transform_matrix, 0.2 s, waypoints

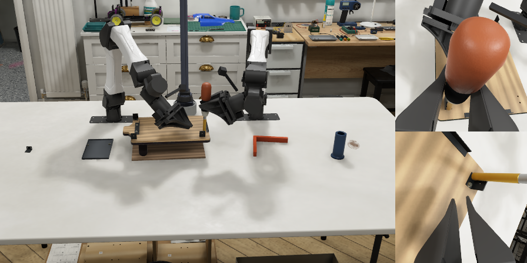R 374 4 117, 29 64 -71, 44 57 69, 13. L 398 52 209, -16 -88 -44, -99 17 2, 29. Camera 1876 -40 835, -90 5 -44, 5 100 0
right matrix: -0.853 0.436 0.287 0.374 0.509 0.575 0.640 0.004 0.114 0.693 -0.712 0.117; gripper: 0.013
left matrix: -0.057 -0.985 -0.161 0.398 -0.438 0.169 -0.883 0.052 0.897 0.021 -0.442 0.209; gripper: 0.029

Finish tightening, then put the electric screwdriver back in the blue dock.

right matrix: -0.853 0.436 0.287 0.374 0.509 0.575 0.641 0.004 0.115 0.692 -0.712 0.117; gripper: 0.007
left matrix: -0.058 -0.986 -0.158 0.398 -0.446 0.168 -0.879 0.051 0.893 0.020 -0.450 0.209; gripper: 0.019
